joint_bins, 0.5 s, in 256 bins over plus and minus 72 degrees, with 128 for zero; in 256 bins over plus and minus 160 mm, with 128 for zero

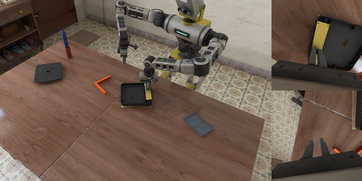R joints 113 70 -122 124 -90 77 99, 351 -290 857, 0 0 -100, 73 68 0, 23. L joints 91 12 -103 90 -89 77 122, 427 -3 826, 0 0 -100, 70 -71 0, 7. Torso joints 342. Base. Camera 1199 577 1748, -53 -47 -70, -67 74 1

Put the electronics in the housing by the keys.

128 128 128 128 128 128 128 53 126 125 122 127 123 124 132 0 129 128 128 128
